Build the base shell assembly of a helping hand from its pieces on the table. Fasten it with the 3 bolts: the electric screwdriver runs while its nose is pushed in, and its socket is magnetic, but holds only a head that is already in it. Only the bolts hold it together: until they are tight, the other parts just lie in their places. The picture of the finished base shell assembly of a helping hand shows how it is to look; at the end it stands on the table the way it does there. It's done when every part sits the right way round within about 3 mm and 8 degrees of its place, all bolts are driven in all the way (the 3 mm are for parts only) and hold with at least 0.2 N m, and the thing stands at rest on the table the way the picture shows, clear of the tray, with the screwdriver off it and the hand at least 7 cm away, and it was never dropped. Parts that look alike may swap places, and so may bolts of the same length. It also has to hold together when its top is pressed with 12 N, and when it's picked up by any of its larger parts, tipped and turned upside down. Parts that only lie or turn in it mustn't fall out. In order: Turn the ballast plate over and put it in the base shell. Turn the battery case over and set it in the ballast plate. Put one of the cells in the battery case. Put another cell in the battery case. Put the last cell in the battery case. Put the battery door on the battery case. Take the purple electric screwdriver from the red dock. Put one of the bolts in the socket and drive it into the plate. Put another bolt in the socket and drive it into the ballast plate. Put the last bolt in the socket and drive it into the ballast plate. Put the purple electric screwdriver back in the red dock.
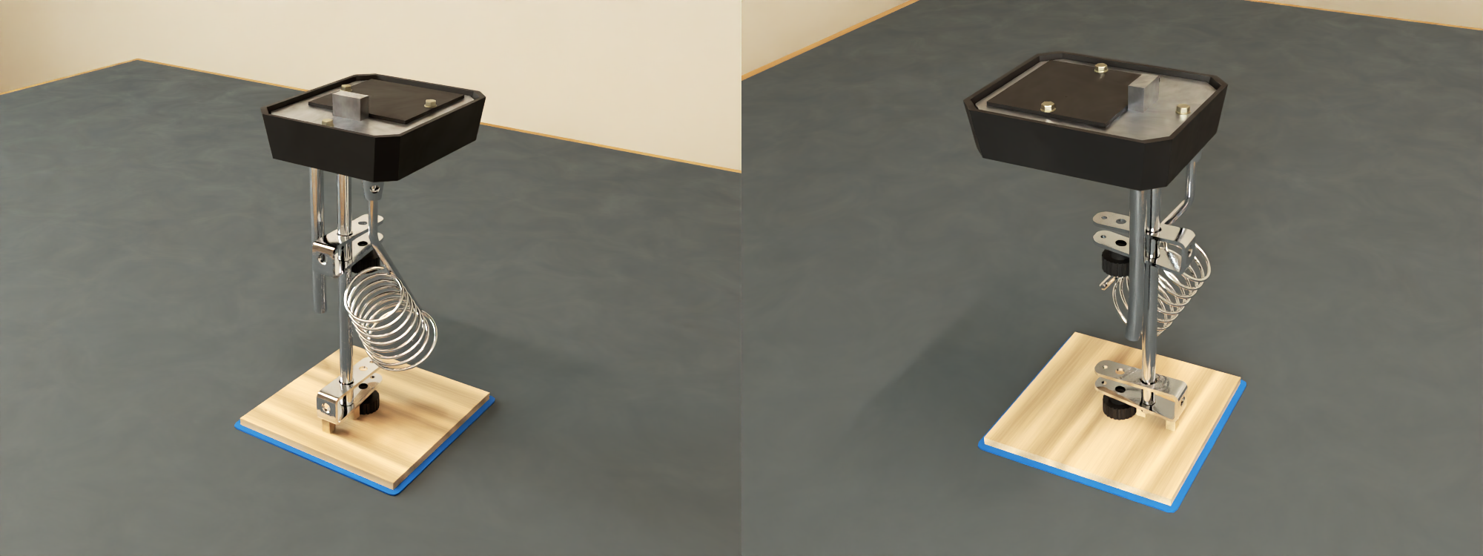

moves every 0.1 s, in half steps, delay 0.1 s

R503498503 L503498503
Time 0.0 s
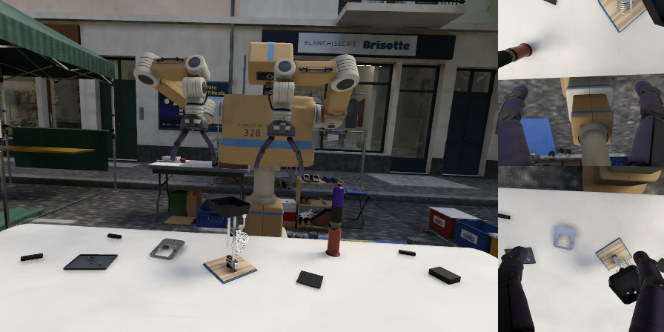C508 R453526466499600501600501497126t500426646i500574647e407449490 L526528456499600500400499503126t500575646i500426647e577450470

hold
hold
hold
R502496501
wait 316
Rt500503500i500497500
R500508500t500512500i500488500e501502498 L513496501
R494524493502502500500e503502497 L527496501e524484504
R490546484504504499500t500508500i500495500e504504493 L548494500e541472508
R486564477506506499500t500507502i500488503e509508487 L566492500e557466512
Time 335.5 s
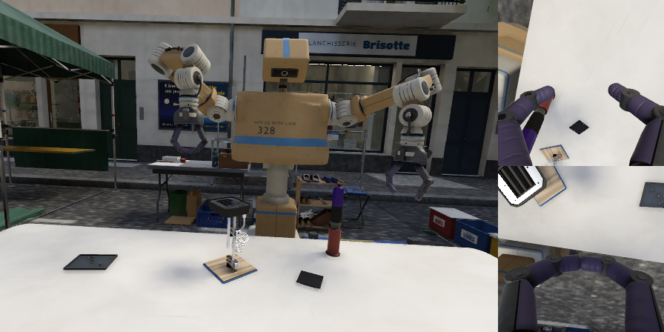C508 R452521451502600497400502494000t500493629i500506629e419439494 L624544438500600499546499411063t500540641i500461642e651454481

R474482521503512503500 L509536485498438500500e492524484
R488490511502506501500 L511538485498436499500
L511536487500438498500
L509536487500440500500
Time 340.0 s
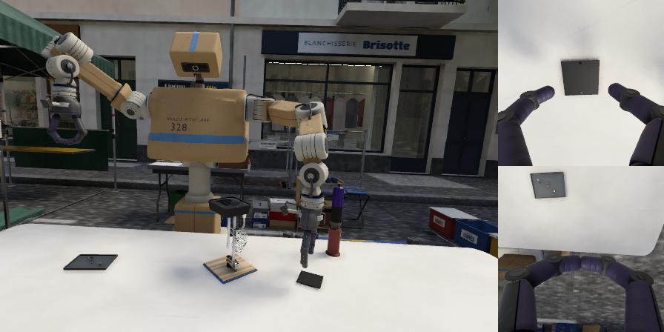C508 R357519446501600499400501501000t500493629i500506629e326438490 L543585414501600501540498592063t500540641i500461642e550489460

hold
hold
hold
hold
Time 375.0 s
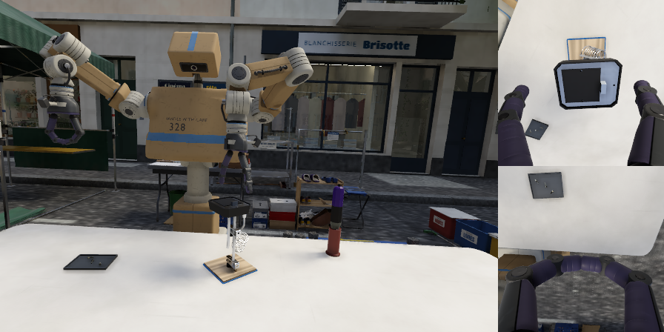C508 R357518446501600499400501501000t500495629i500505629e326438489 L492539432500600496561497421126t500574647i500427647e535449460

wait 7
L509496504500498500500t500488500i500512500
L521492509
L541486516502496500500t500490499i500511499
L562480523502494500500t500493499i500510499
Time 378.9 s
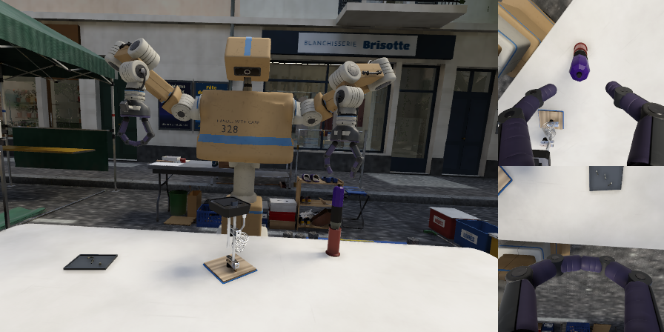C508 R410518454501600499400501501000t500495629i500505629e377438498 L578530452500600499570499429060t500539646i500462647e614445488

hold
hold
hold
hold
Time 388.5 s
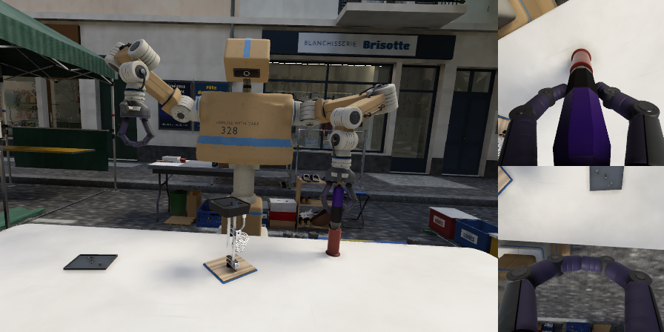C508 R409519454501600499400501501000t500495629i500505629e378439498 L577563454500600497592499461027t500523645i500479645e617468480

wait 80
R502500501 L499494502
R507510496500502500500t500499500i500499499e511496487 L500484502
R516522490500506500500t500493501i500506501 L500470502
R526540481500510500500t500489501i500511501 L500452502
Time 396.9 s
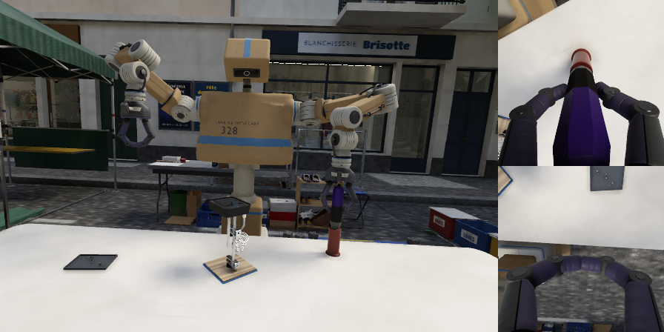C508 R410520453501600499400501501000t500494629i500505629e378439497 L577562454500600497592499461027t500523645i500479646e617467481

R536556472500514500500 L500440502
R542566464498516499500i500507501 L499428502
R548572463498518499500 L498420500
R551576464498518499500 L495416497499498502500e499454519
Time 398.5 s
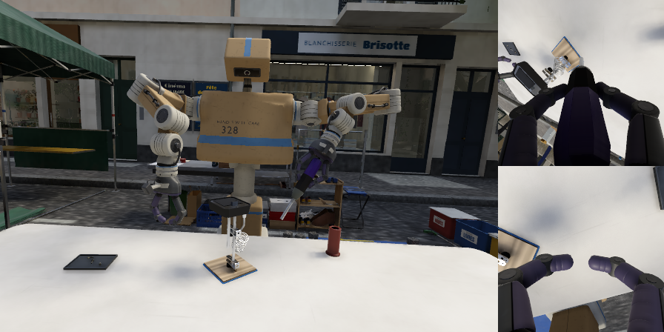C508 R444572426500600499410500543016t500483630i500516631e414472463 L546540452448582476585553496027t500523645i500479646e629470495

Re504498499 L420554518501480545500
L421556520504482547500
L424552519503484545500
L427554521505486542500
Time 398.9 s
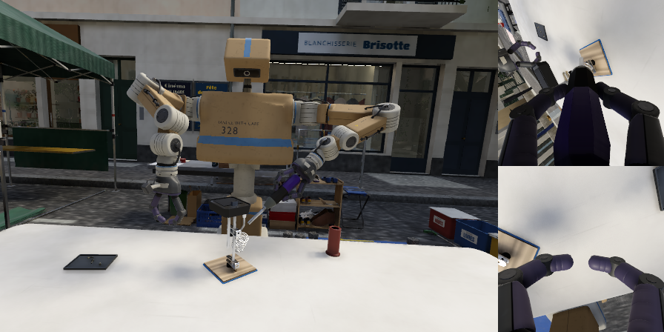C508 R443572426500600499410501543016t500483630i500516631e414472464 L527552455428562468563577508027t500523645i500479646e627485492

L437546518504488538500
L453532516503492528500
L468518512503494518500
R499496502 L483506506501496510500
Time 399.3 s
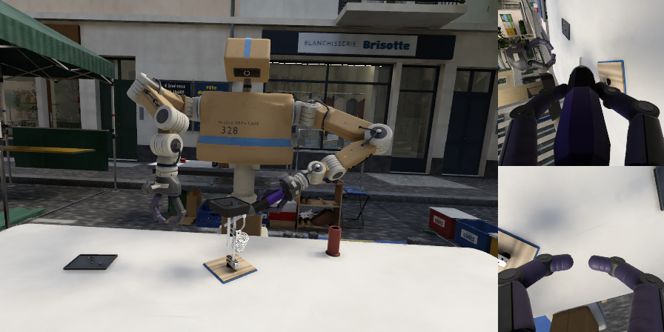C508 R443572426500600499410501543016t500483630i500516631e414472464 L514562458417542463539591516027t500523645i500480646e620505489

hold
L497498505
hold
hold
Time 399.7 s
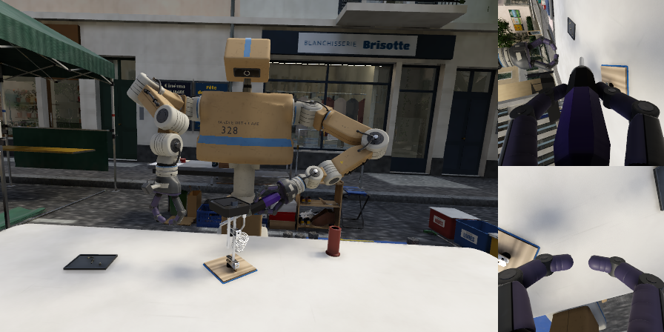C508 R443572426500600499410501543016t500483630i500516631e414472464 L512564459416539462535592517027t500523645i500480646e618508489

hold
B500499500
B500491500
B500478500
B500465500
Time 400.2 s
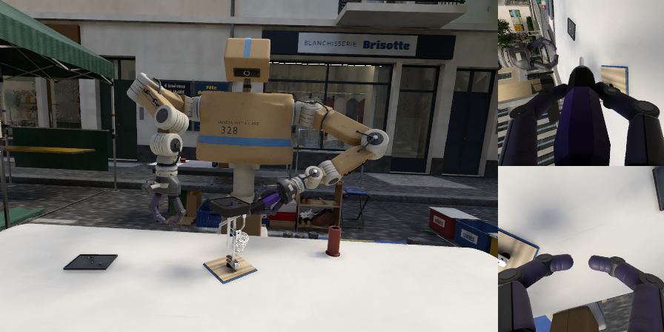C508 R443572426500600499410500543016t500483630i500516631e413472464 L511564459416538462535592517027t500523645i500480645e617508489

B501453500
B501445500
B501441500
B501441500
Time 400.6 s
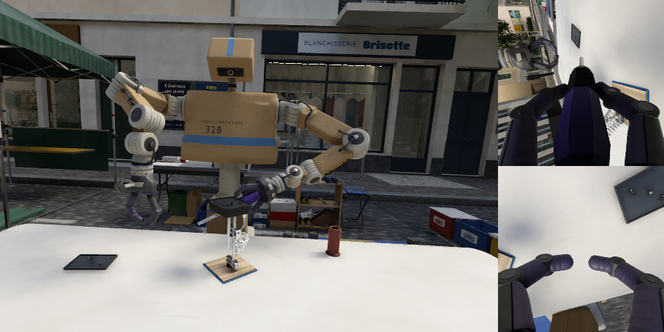C508 R422572426500600499410501543016t500483630i500516631e393472464 L491564459416539462535592517027t500523645i500480646e597508489

B500445500
B500452500
B500462500
B500476500
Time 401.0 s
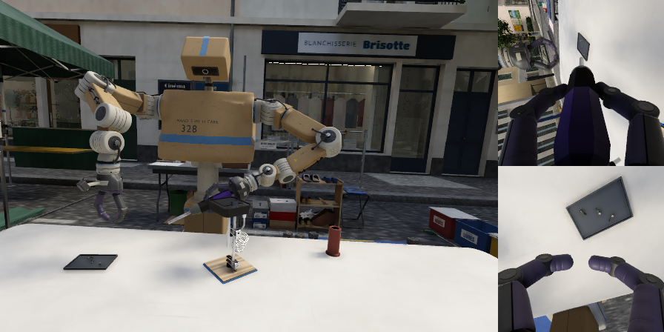C508 R399572427501600499410501543016t500483630i500516631e370472464 L467564460416539462535592517027t500523645i500480646e574508490

hold
L507496502
hold
hold
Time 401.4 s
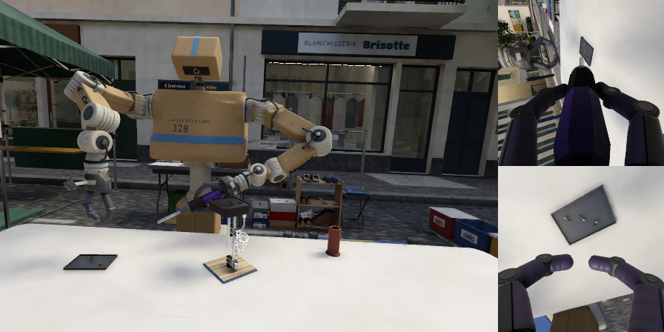C508 R393572427500600499410501543016t500483630i500516631e364472464 L461564460416539462535592517027t500523645i500480646e568508491

hold
hold
hold
hold
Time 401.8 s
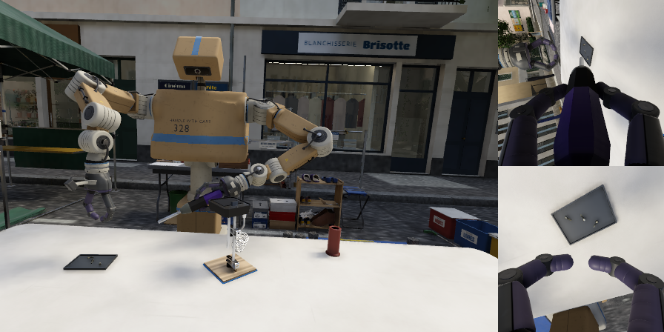C508 R393572427500600499410501543016t500483630i500516631e364472464 L461564460416539462535592517027t500523645i500480646e568508490

hold
hold
hold
hold
R499500502 L499498502e501508506
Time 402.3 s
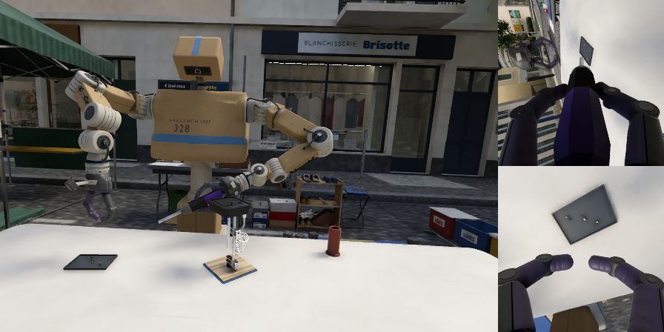C508 R393572427500600499410501543016t500483630i500516631e364472464 L461564460416539462535592517027t500523645i500480646e568508490

R499510502e500524498 L499510502e509536529
R499528504e498544499 L499526502e512566547
R497540505e497558497 L501538504e510578547
R499544502e497564497 L501542504e507582544
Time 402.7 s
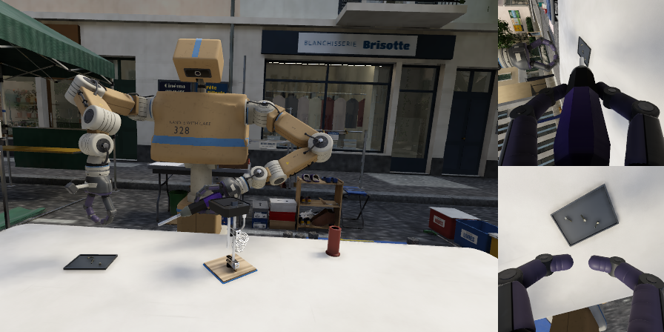C508 R393575427500600499410501543016t500483630i500516631e363476464 L461567460416539462535592517027t500523645i500480645e570516496

R498540500e498556499 L500536502e502576539
R499528502e498542499 L500524500e498562533
Le495540528
hold
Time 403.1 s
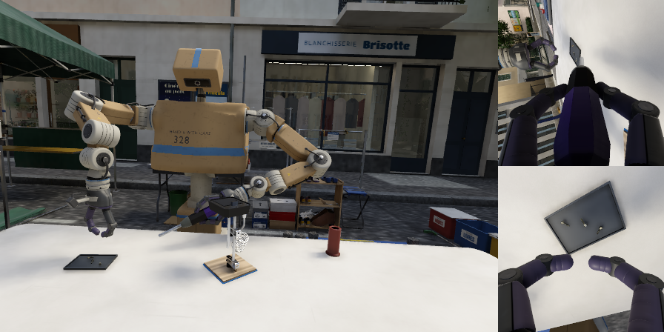C508 R393584427500600499410501543016t500483630i500516631e361488464 L461576460416539462535592517027t500523645i500480645e571532505

hold
hold
hold
hold
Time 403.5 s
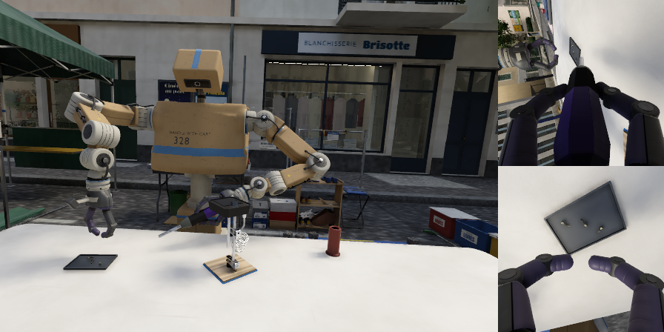C508 R393584427500600499410501543016t500483630i500516631e362488464 L461576460416539462535592517027t500523645i500480645e570534507

hold
L499496502
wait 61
Rt500504500i500497500
R498500500500492500500t500503499i500497498
R500504498500482500500t500505498i500494497
R501510496500470500500t500504498i500493497
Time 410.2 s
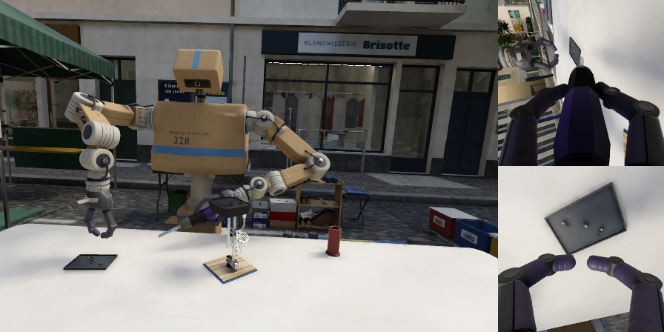C508 R393585427500600499408501539010t500486629i500514630e362488464 L461576460416539462535592517027t500523645i500480645e570534507

R500514494500458500500i500495498
R502516493500446498500t500502499i500496499
R502518491498440499500t500498502i500504503
R501522489498436499500
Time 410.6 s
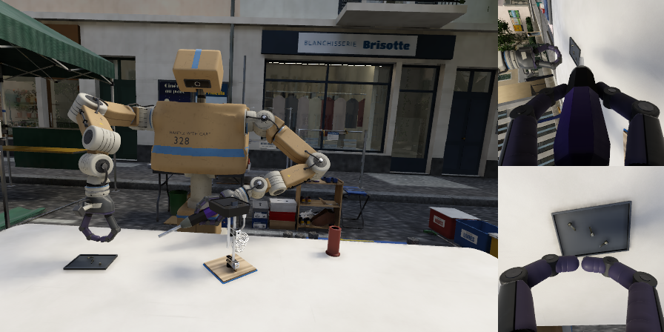C508 R394589425501600500400501505001t500490628i500508627e365489463 L461576460416539462535592517027t500523645i500480645e570534507

R501520489500438500500t500497502
R502518491500442500500
R502516491498450499500
R500514494498462499500
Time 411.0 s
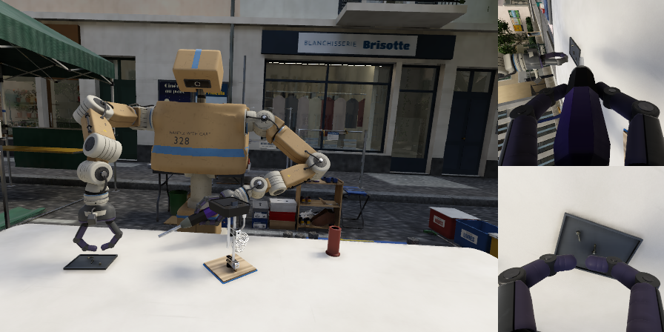C508 R395594422502600500410502457009t500487630i500512631e371492463 L461576460416539462535592517027t500523645i500480645e570534507

R498508499500474500500
R498502500500486500500
hold
hold
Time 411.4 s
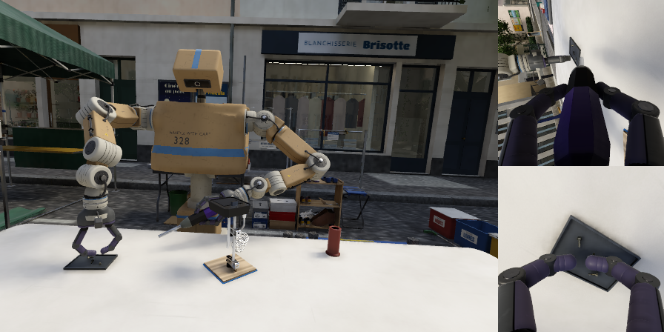C508 R395596421502600500416502445009t500487630i500513631e373493463 L461576460416539462535592517027t500523645i500480645e570534507

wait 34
R499498502
R500504502500502498500
R504510499501502496500
R503514497503504495500
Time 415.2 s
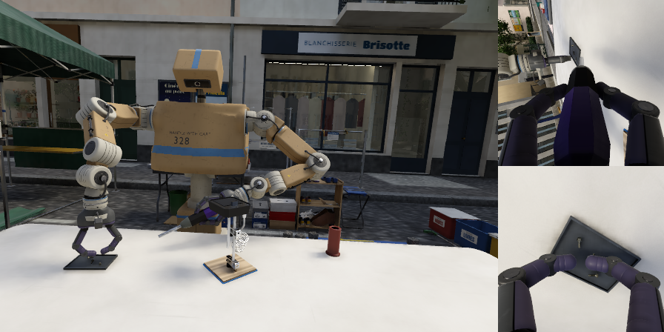C508 R395597421503600500416502446009t500487630i500513631e373494463 L461576460416539462535592517027t500523645i500480645e570534507

R503516497503504495500
R502514500
R500510502501502498500
hold
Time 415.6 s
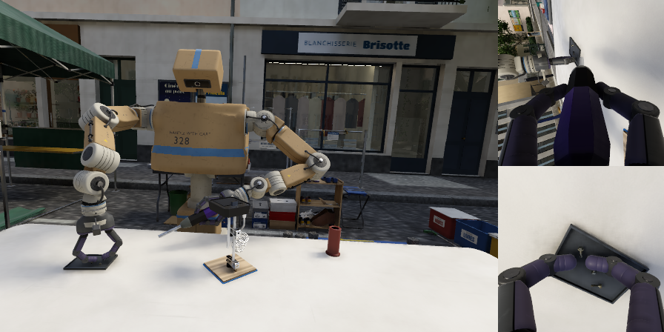C508 R396600420505600502415506448009t500487630i500513631e375497463 L461576460416539462535592517027t500523645i500480645e570534507

hold
hold
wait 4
R497500505
R497502505498500500500
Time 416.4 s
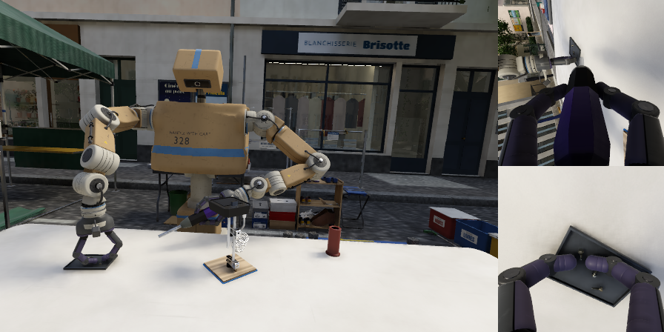C508 R396601420506600503414506449009t500487630i500513631e375498463 L461576460416539462535592517027t500523645i500480645e570534507

hold
R499500502
R499502502
R499502502
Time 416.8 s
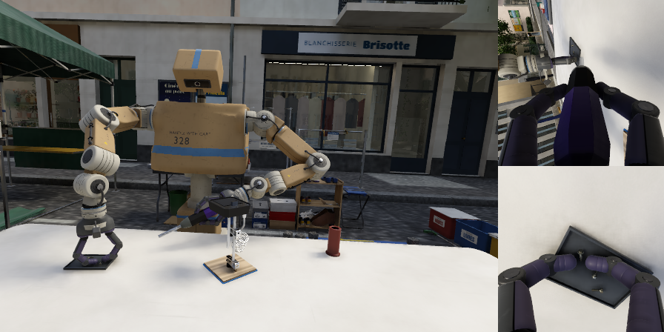C508 R396602420506600502414506449009t500487630i500513631e375499463 L461576460416539462535592517027t500523645i500480645e570534507

R499500502
R499500504
R497502505
R499496502
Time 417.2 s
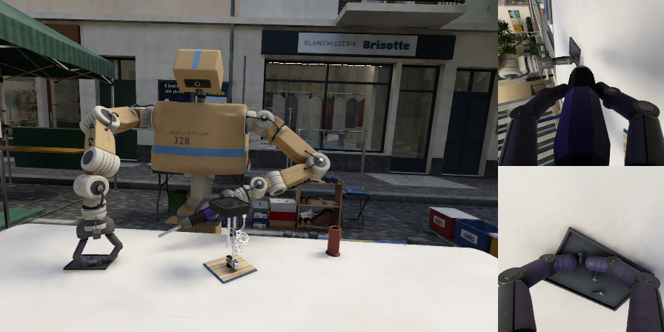C508 R396602420506600502414506449009t500487630i500512630e375499463 L461576460416539462535592517027t500523645i500480645e570534507

R499496502
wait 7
R497500505
R497502505t500501500
Rt500503499i500497499
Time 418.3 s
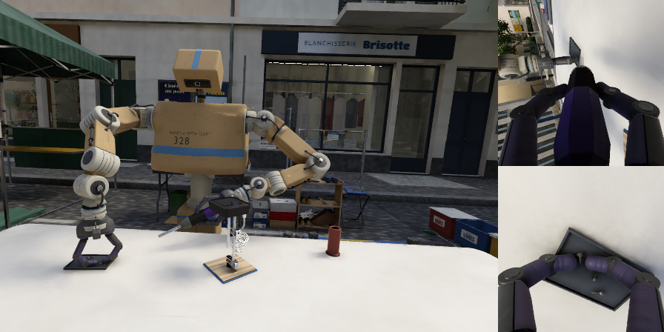C508 R396602420506600502414506449009t500487630i500512630e375500463 L461576460416539462535592517027t500523645i500480645e570534507

R499502504t500505498i500495498
Ri500495498
R499496504i500496499
hold
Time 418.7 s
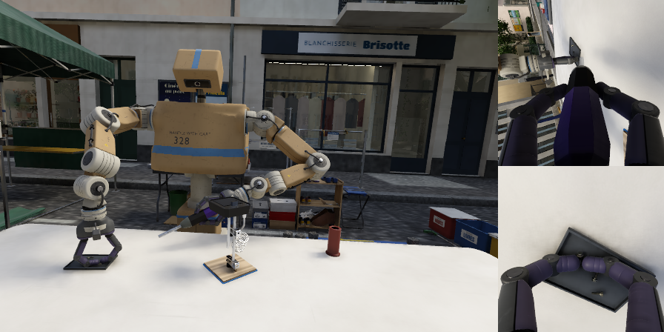C508 R396603420506600502414506449000t500491628i500508628e375500463 L461576460416539462535592517027t500523645i500480645e570534507

R497500503t500502500i500498500
Ri500498500
R499500504
Ri500497500
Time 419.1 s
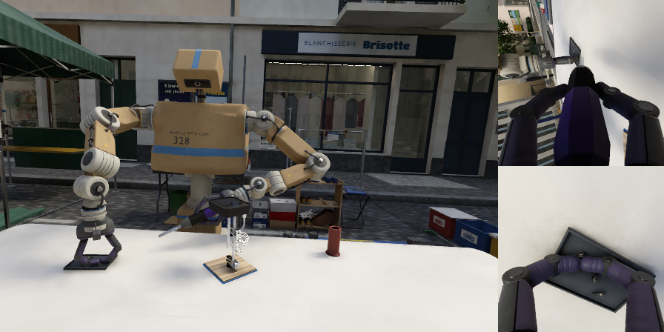C508 R396603420506600502414506449000t500492628i500507628e375500463 L461576460416539462535592517027t500523645i500480645e570534507

Ri500497499
hold
Rt500503499i500495498
Rt500504498i500494497
Rt500505498i500493497
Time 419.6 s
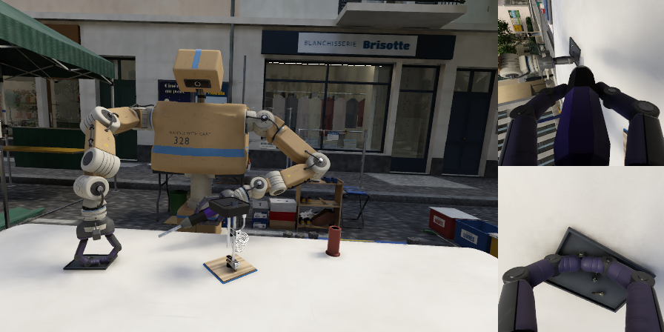C508 R396603420506600502414506449000t500492628i500507628e375500463 L461576460416539462535592517027t500523645i500480645e570534507

R499500504i500492496
R499498504
hold
R499496502
